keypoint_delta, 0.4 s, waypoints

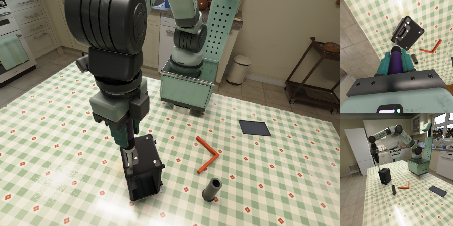R -65 292 224, 0 100 0, 42 0 91, 30. Camera 651, 6 70 71, 100 -9 0

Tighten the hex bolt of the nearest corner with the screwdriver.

R500503500512501528488501474
